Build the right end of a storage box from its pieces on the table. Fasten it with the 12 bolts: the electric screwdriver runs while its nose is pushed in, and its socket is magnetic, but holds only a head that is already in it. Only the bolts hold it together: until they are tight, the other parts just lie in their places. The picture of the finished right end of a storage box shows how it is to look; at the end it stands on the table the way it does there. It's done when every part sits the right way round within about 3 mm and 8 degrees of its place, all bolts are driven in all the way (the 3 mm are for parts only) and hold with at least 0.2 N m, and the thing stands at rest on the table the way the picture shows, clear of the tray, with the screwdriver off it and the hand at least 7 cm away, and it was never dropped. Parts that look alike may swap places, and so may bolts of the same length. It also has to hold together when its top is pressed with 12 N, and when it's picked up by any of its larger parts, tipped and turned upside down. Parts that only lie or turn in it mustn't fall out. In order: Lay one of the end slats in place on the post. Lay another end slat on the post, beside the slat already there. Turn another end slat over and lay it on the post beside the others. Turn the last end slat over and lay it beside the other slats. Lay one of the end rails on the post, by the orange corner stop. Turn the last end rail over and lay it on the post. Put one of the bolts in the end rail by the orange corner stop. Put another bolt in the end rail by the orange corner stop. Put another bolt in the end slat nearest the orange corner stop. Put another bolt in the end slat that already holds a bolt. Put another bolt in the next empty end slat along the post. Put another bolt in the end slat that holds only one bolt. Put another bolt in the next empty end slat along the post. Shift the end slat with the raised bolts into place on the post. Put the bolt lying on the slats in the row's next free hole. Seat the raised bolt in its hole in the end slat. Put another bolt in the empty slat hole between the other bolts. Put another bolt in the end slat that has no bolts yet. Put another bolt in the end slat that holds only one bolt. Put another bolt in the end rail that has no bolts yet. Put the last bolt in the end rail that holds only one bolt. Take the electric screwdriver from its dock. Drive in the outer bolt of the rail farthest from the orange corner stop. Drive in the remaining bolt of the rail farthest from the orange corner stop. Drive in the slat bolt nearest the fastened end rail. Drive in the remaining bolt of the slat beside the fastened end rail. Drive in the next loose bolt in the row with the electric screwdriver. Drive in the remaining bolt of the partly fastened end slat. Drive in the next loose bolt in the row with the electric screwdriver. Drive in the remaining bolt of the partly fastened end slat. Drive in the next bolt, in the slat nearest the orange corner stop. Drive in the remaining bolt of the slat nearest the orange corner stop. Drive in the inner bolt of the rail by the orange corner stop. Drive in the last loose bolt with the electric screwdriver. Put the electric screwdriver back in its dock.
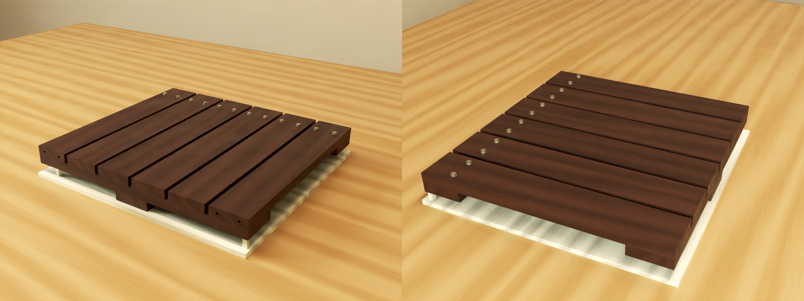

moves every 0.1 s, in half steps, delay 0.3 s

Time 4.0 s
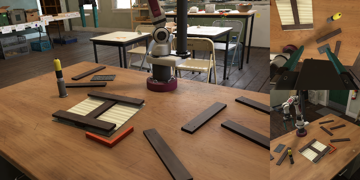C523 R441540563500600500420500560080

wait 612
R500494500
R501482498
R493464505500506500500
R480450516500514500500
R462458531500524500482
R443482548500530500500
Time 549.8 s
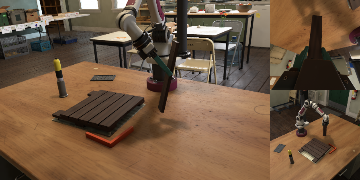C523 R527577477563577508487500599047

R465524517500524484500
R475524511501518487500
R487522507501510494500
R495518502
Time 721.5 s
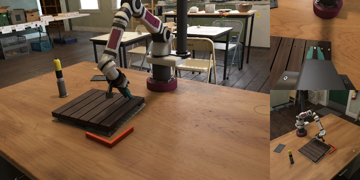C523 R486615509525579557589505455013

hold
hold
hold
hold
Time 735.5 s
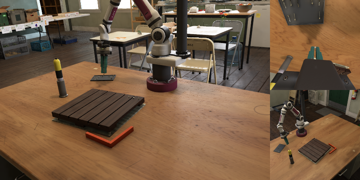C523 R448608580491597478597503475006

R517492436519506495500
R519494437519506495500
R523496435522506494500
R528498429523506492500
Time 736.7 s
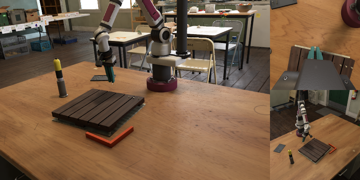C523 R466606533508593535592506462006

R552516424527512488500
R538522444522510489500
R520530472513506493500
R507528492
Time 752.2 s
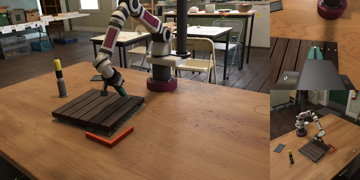C523 R480614512523578558589508454006

R502500501
R503502499
R501502498
hold
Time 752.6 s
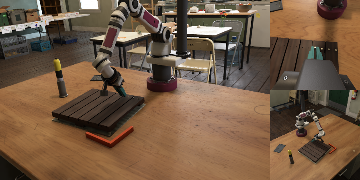C523 R480614512523579557589507454006

hold
R499502502
hold
hold
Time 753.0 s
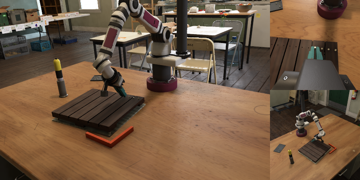C523 R480614512523578558589508454006

hold
hold
hold
hold
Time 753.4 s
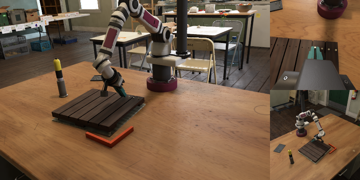C523 R480614512523579558589507454006

hold
R501502498
R501504498500500500515
R499504497500500500506
hold
R500500500
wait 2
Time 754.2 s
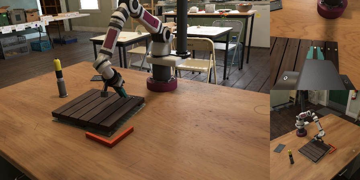C523 R480615512523578558589508454021

hold
hold
hold
hold
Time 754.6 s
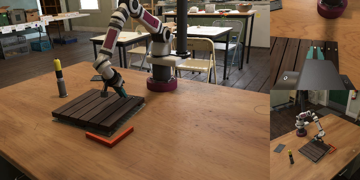C523 R480615512523578558589508454012

hold
hold
hold
hold
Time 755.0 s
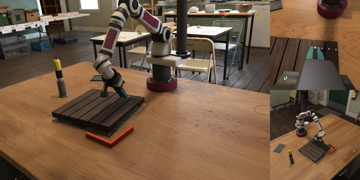C523 R480615512523578558589508454012

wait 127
R500490500
R497476501497500501500
R487470516486498504500
R471472536475494509500
R458480554466494511500
R450486566464494512500
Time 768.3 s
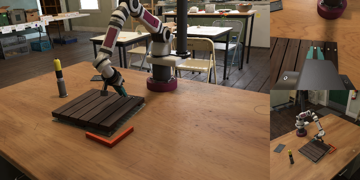C523 R479612512523580556589507454012

R444490576464494512500
R442492582464492512500
R444494588466490511500
R445494591468488512500
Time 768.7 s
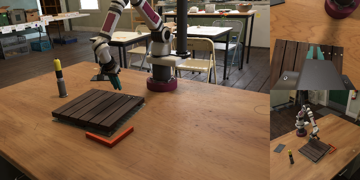C523 R471608524514592536590503456012

R448494593471486511500
R450494594475484509500
R456496588479482509500
R460500581482482508500
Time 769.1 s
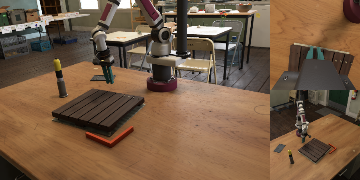C523 R459607542506599512593499462012

R465502579484484507500
R469504576484486507500
R471506576483488506500
R475510578481488505500
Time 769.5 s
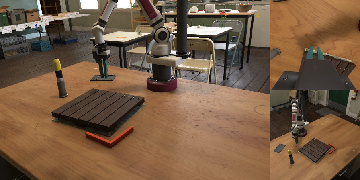C523 R451606559500600495596498474012

R479512582477490503500
R481516588475490504500
R479520596472492505500
R478524600469494506500
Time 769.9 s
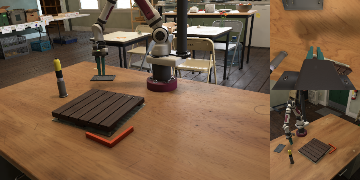C523 R445608574497598481598499482012

R480524601467494507500
R484524599465496506500
R485524597465496506500
R487524598466498504500
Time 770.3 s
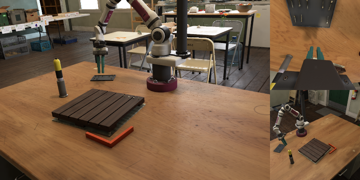C523 R441611594496591460599499488012

R489526585469498503500
R491532569473498503500
R495536541482500504500
R499534518491500504500
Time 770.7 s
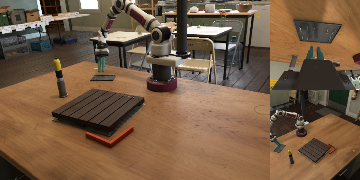C523 R438616613495578438600498491012

R501524503
hold
hold
hold
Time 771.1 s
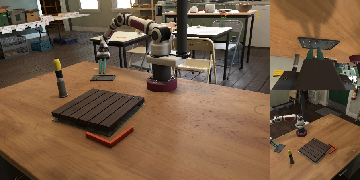C523 R438622620495570429600499492012

hold
hold
hold
hold
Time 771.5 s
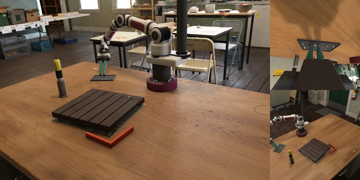C523 R437623620494571429600500492012

R500500500498500499500
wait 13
R500504500500502500500
R499506502
R499506502500504500500
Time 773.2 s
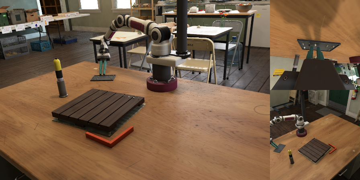C523 R437623620495570429600499492012

R502506501
R502508501500504500500
R500508500
R500508500500504500500
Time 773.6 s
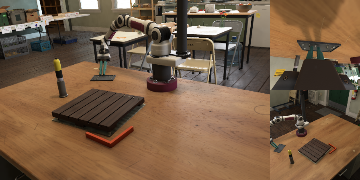C523 R437624620493570429599499489012

R500508500
hold
hold
hold
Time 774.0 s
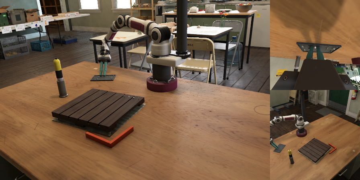C523 R437625621491570429599499487012

R500504500500500500488
hold
R503504499501500498500
hold
hold
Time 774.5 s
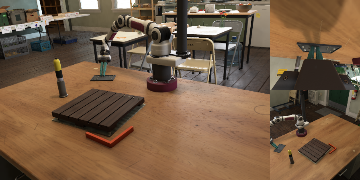C523 R437625621491569429599500487006

hold
hold
hold
R500504500
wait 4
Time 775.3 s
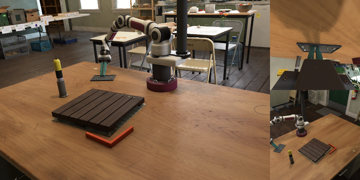C523 R437625621491570429599499487006

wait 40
R500502500
R500492500
R502478497504500500500
R506468481514502499500
R513464461523506497500
R521466438528506495500
R529468424531506494500
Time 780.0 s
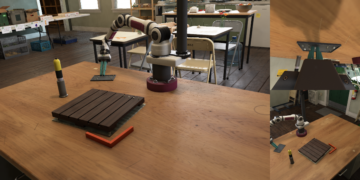C523 R438623620491571431599500486006

R533470413533506493500
R534470407533508493500
R533470404534508492500
R531470403534508492500
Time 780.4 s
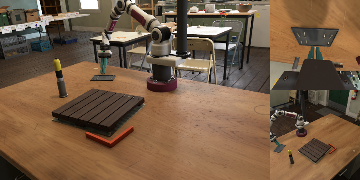C523 R442616607489585448598501481006

R528476408532508493500
R527482414529506493500
R523486426524506493500
R521486434522506494500
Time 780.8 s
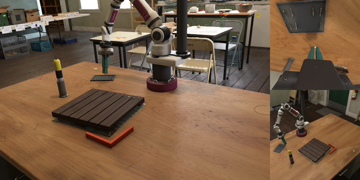C523 R449611588491596472597502475006

R522490441519506495500
R522492441519506495500
R520494440520506493500
R519494437520506493500
